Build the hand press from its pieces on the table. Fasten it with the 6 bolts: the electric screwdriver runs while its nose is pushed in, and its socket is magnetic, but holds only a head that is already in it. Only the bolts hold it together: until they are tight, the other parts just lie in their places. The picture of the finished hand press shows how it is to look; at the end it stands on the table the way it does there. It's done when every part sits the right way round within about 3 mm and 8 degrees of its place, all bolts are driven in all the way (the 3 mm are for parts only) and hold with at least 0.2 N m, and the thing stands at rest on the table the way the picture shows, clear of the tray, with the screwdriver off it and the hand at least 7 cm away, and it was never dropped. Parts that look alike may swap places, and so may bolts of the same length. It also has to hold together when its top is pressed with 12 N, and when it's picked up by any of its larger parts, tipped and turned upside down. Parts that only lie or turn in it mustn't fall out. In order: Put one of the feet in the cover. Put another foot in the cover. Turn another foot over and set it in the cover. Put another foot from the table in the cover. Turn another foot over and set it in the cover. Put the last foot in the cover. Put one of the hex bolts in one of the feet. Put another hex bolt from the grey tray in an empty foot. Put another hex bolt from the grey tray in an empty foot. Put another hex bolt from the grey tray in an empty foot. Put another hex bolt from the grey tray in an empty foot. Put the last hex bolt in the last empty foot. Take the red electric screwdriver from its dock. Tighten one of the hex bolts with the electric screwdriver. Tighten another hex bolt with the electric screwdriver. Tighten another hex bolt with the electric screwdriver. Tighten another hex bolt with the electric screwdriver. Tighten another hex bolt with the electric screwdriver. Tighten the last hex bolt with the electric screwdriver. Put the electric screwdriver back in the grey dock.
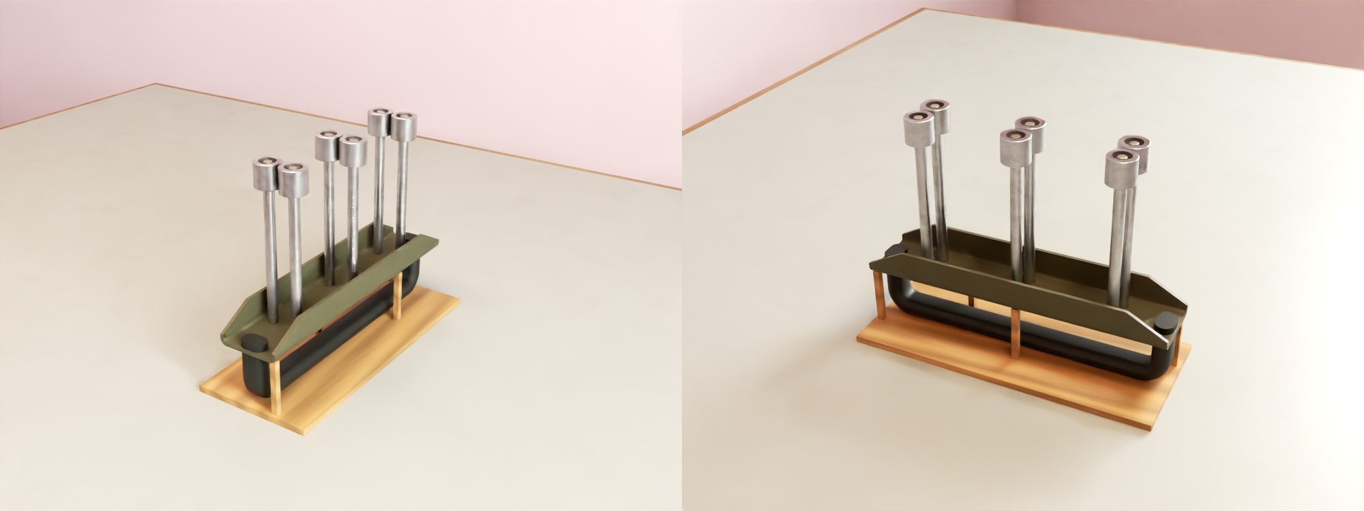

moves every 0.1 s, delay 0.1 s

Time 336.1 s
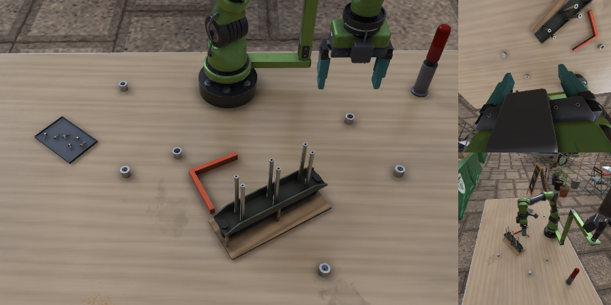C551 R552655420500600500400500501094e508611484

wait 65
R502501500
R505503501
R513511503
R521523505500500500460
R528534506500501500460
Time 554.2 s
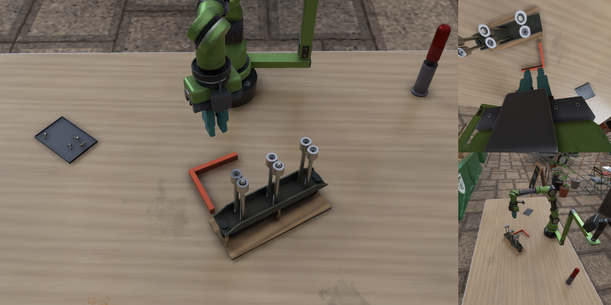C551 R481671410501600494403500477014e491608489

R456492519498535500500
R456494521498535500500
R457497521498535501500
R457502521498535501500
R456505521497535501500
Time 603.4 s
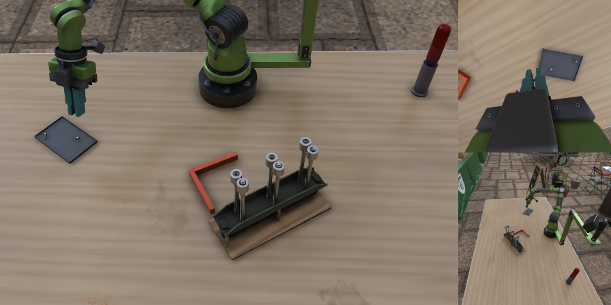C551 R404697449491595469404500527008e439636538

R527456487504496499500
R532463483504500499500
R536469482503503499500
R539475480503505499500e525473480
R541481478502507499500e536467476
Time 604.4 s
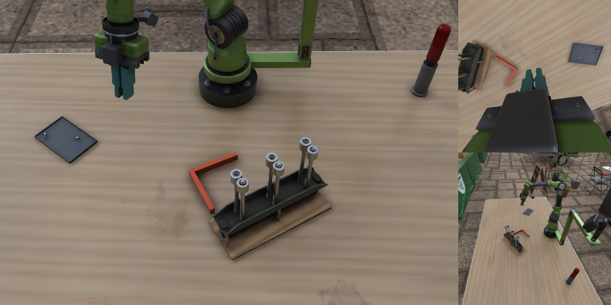C551 R444671429488596473408499540008e468611520

R547495474487508505500
R546495476486508506500
R546495478486507508500e513496497
R547494481485506509500
R548494482484504509500
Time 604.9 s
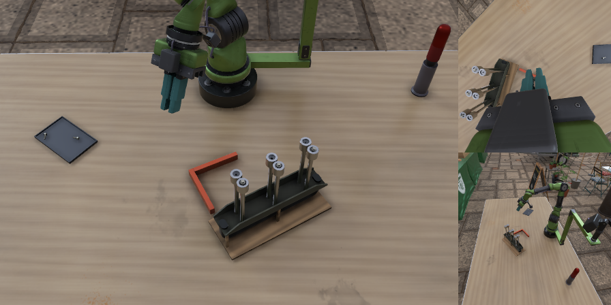C551 R472668415469582452415500553008e476608518

R548493484483503509500
R550492487482501510500
R550490490480498512500
R550490493478495513500
R549490497475492513500
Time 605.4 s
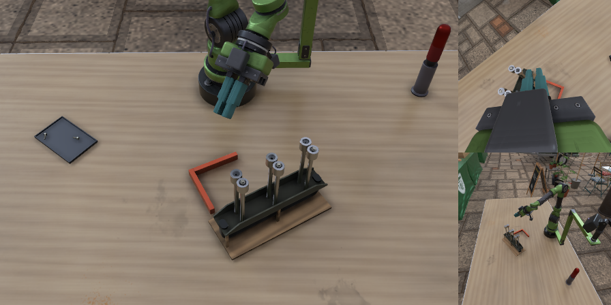C551 R499663409456553427415501552008e486606513

R549490501473489513500
R549492503471486513500
R549496503470484511500
R547508502472484509500
R542519502476486507500
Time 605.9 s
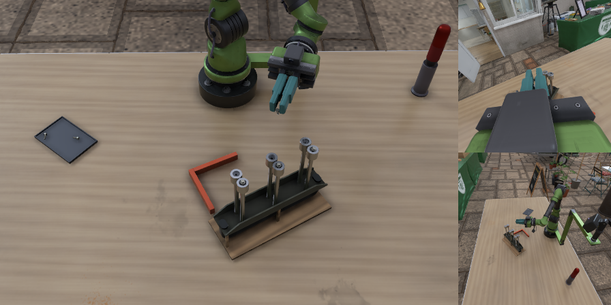C551 R525662410472500404404503528008e500606501

R529528502484491504500e552516461
R517532501491495501500
R508528499496497501500
R502522498
R500514499
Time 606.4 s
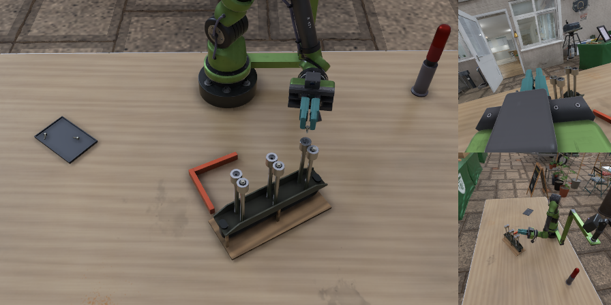C551 R534675411482482403402503518008e521615485

R500507500
hold
hold
hold
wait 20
R501502499
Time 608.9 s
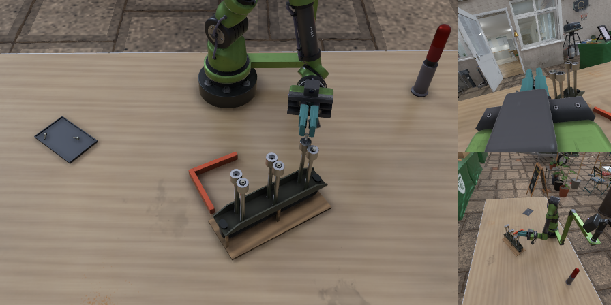C551 R534678411482483403402503518008e522616484

R501504499
R500504499
R500504499
R499503499
R499503499
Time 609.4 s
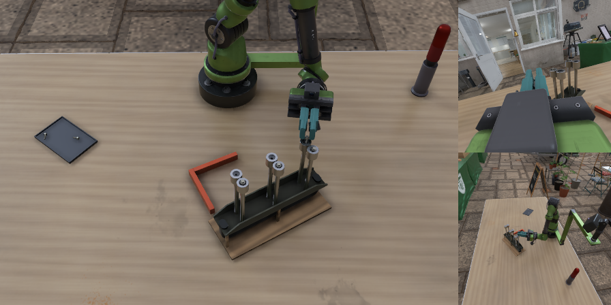C551 R534680410482483403402503518008e524617483

hold
R501502500
R500502501
hold
R499502501
